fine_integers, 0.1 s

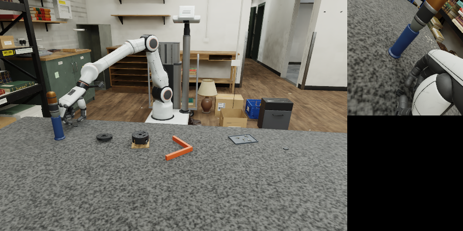R 555 -388 13, 3 -2 -100, 86 -51 4, 11, tips 24 44 154, 25 90 157, 9 62 105, -14 57 94, -30 55 85. Base. Camera 1567 256 487, -92 -11 -36, -12 99 1
55545,-38753,1342,26984,15398,237,1087,2448,4356,15427,2464,8959,15651,920,6188,10492,-1393,5702,9363,-2990,5520,8457,0,0,0

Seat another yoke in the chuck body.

55644,-38548,911,26989,15402,243,1065,2444,4303,15429,2472,8964,15635,915,6169,10455,-1396,5672,9384,-2986,5518,8468,-5,-5,-1
